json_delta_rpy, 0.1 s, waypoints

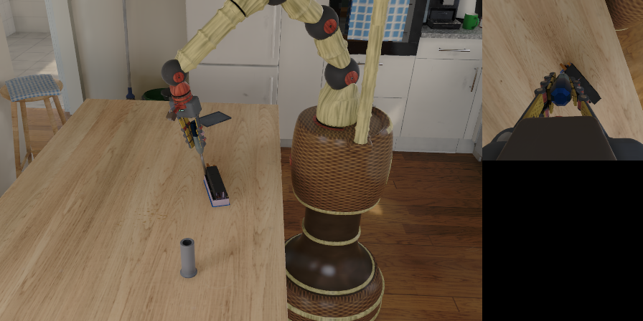R 548 240 170, -21 -19 -96, -91 40 12, 29. Base. Camera 329 1735 944, 4 -87 -49, -100 -5 1

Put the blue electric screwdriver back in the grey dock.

{"arm": {"position": {"x": 25.5, "y": 7.4, "z": -4.9}, "rotation": {"roll": -2.5, "pitch": 9.6, "yaw": -0.4}, "grip": 0.11}, "base": {"forward": 0.0, "left": -0.7, "turn_left": 0.0}}
